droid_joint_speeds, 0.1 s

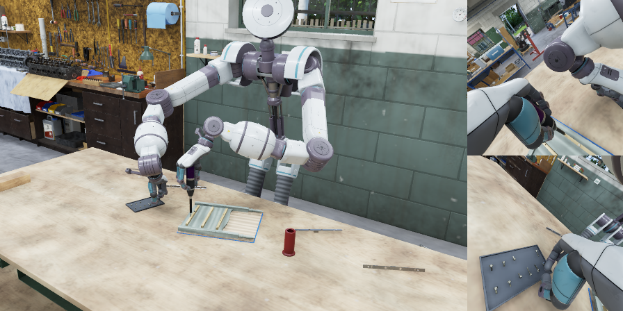R joints 84 23 -95 63 91 -104 -160, 683 -177 779, 0 0 -100, -93 -36 0, 0, tips 24 43 133, 27 73 135, 8 55 93. L joints 61 29 -54 105 29 -82 43, 715 35 933, -3 2 -100, -98 21 3, 23, tips 21 -30 152, 34 -73 154, 9 -75 155. Torso joints 526. Base. Camera 1916 1053 1608, -78 -53 -33, -56 82 3

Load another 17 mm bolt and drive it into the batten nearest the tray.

[0.00, 0.00, 0.00, 0.00, 0.00, 0.00, 0.00, 1.00, 0.000, 0.000, 0.000, 0.000, 0.000, 0.000, 0.000, 0.000, 0.000, 0.01, 0.00, 0.01, 0.00, 0.01, -0.01, 0.00, 0.93, 0.000, 0.000, 0.000, 0.000, 0.000, 0.000, 0.000, 0.000, 0.000, 0.000, 0.000, 0.000, 0.00]
